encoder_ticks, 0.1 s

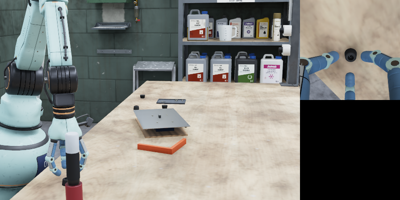R joints 51 20 117 15 37 -3, 243 -331 808, -1 -1 -100, 51 -86 0, 43, tips 0 -30 146, 26 15 147, -25 15 146. Torso joints 155. Base. Camera 685 -1395 1244, -18 96 -21, 98 18 -1
2631,2272,3383,2215,2465,2016,43,0,-30,146,26,15,147,-25,15,146,155,0,0,2048

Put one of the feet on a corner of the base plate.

2630,2289,3382,2218,2449,2014,44,0,-30,147,26,15,147,-26,15,146,155,0,0,2048
